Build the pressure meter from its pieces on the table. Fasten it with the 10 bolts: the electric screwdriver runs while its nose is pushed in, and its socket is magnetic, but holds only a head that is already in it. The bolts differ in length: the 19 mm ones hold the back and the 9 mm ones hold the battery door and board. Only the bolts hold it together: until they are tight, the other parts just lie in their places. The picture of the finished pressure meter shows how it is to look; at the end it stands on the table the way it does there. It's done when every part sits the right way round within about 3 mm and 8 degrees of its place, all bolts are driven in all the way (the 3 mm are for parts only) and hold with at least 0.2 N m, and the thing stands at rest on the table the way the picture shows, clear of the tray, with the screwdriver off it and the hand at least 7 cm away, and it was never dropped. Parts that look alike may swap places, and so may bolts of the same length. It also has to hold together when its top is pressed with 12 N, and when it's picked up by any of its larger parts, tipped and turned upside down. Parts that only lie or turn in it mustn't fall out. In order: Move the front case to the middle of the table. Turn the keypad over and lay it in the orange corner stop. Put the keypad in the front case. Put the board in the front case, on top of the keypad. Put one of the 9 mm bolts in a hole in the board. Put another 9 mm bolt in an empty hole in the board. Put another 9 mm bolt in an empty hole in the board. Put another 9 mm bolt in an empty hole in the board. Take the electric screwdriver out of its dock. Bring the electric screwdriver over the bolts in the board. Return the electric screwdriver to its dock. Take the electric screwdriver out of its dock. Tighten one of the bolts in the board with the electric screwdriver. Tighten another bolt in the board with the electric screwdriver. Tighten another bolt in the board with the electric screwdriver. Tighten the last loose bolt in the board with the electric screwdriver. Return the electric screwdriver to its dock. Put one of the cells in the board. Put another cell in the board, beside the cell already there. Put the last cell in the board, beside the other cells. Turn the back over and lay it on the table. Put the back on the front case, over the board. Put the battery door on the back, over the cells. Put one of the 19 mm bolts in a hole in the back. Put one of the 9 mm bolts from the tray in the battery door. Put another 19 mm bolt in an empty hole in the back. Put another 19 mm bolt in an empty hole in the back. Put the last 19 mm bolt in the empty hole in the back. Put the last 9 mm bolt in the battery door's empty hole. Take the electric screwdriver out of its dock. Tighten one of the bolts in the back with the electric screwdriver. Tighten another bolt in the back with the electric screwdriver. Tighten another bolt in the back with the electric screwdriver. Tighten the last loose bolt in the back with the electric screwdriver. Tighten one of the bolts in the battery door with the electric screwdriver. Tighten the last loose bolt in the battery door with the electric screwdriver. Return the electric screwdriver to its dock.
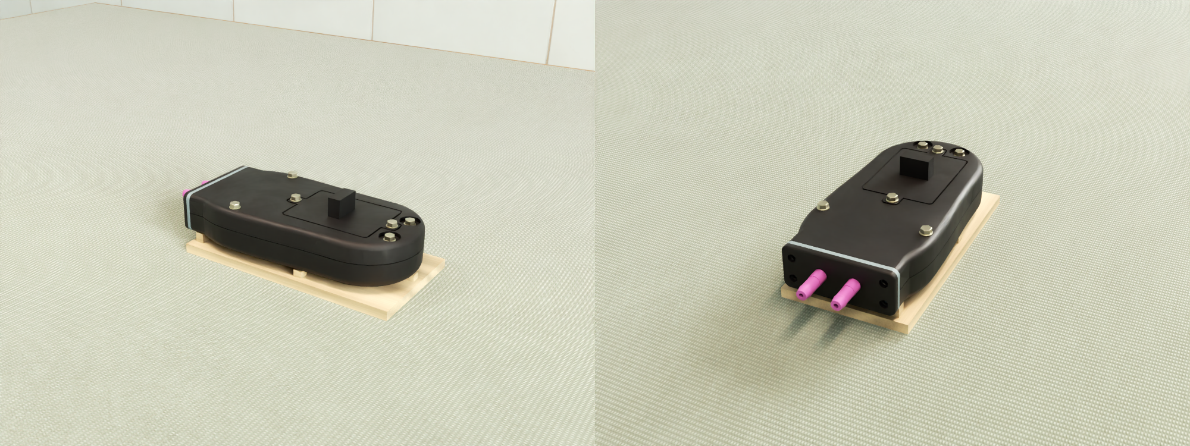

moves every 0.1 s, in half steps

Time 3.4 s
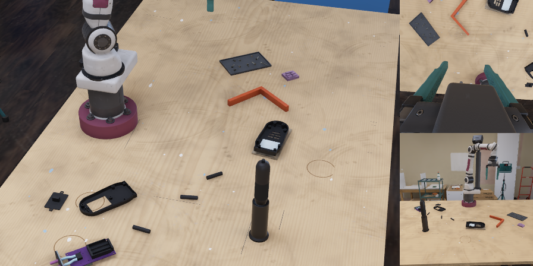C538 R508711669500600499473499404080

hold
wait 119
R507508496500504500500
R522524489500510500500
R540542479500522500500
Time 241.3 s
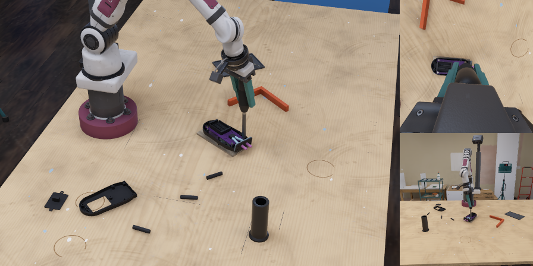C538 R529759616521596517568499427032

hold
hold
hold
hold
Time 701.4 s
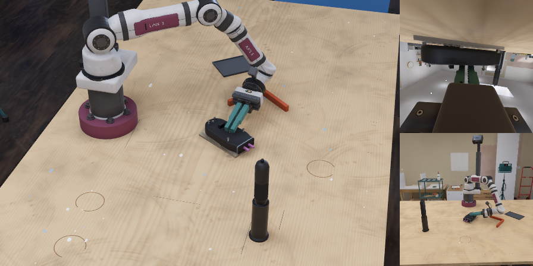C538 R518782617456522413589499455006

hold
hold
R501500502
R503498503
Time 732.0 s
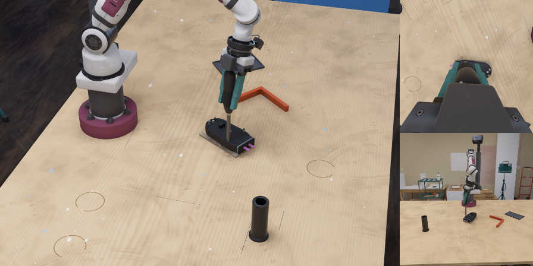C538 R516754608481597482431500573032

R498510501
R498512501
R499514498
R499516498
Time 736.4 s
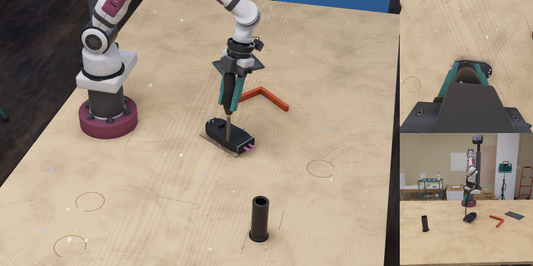C538 R516756608481597482431500573032

hold
hold
hold
hold
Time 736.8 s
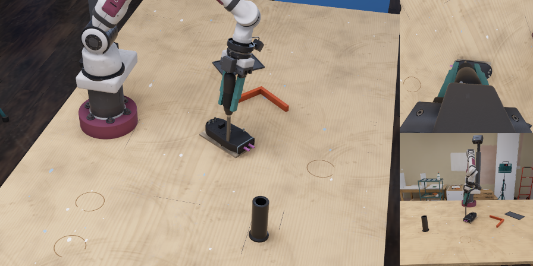C538 R516756608481597482431500573032

hold
hold
R498518501500502500500
hold
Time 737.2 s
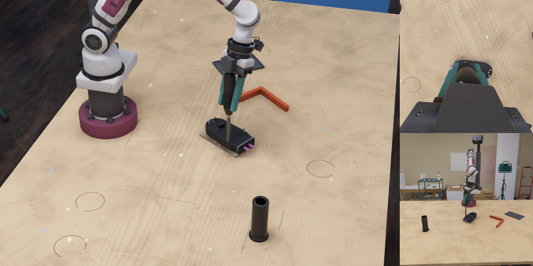C538 R516756608481597482432500573032

hold
hold
hold
hold
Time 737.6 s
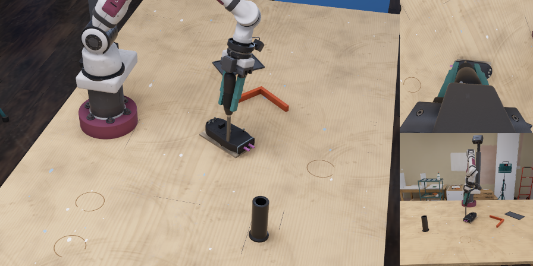C538 R516756608481597482432500573032

hold
hold
hold
hold
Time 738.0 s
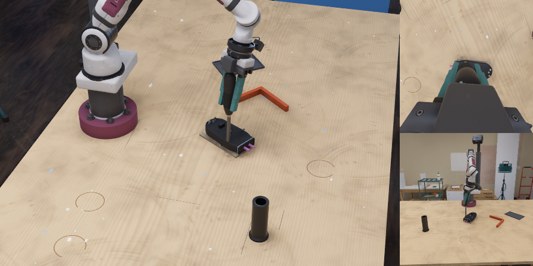C538 R516756608481597482432500573032

hold
hold
hold
hold
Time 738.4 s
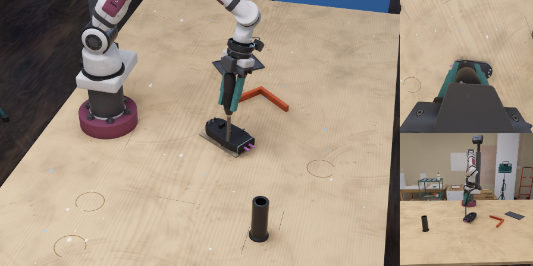C538 R516756608481597482432500573032

hold
hold
hold
hold
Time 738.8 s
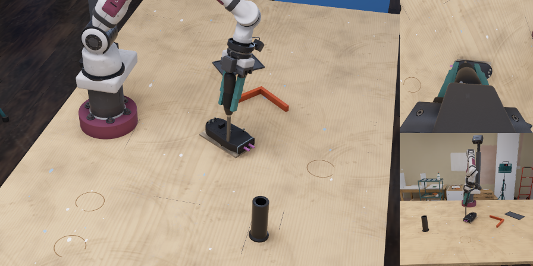C538 R516756608481597482432500573032

hold
hold
hold
hold
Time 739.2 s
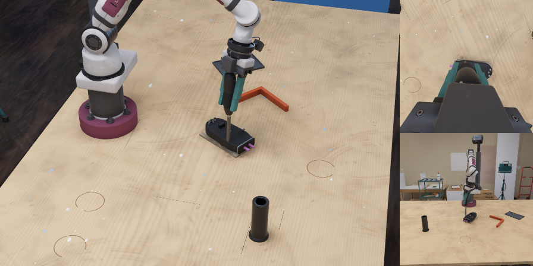C538 R516756608481597482432500573032

hold
hold
R500498500
hold
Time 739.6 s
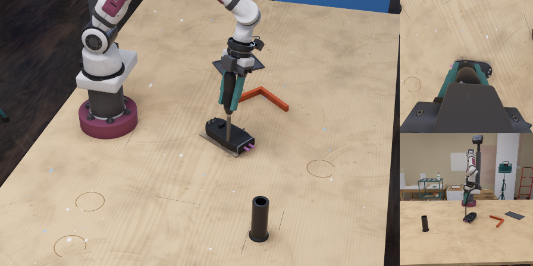C538 R516755608481597482432500573032

hold
hold
R500504500
hold
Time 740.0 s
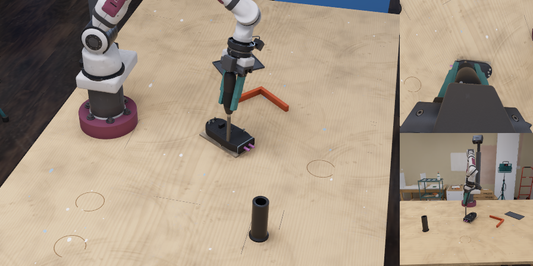C538 R516755608481597482432500573032

hold
hold
hold
hold
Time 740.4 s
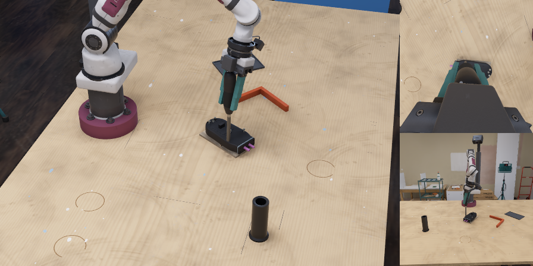C538 R516755608481597482432500573032

hold
hold
hold
hold
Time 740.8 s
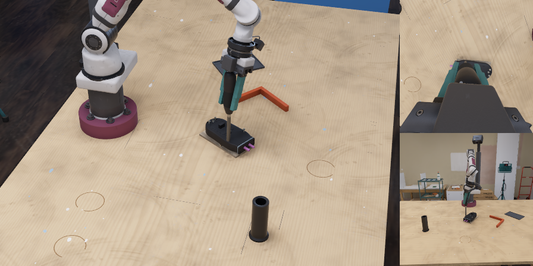C538 R516755608481597482432500573032

hold
hold
hold
hold
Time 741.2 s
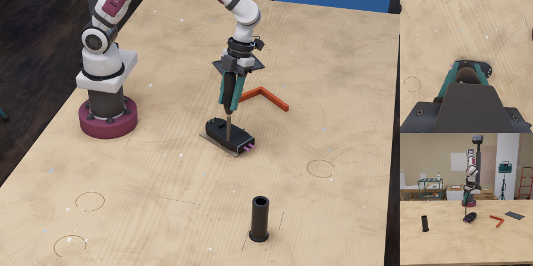C538 R516755608481597482432500573032

R500502500
R500490500
R502478499
R512478490507500508500
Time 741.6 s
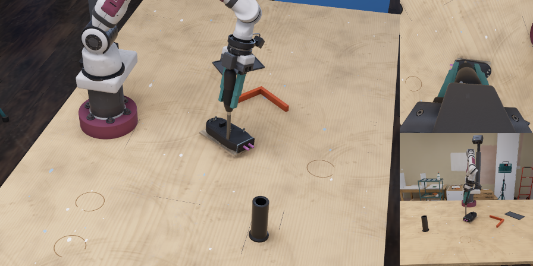C538 R516753608480597483432499573032

R521486479515500516500
R524498476520500517500
R524504476520500517500
R522506476520500519500
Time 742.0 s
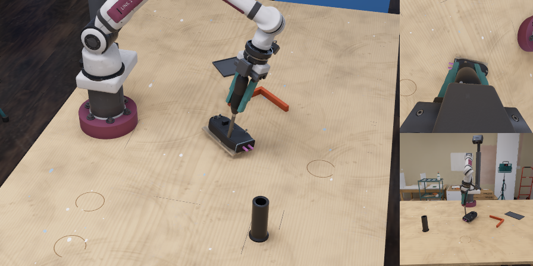C538 R521752603465594498434477571032

R520508475520500519500
R520508475520500517500
R520510477520500517500
R514508485513500509500
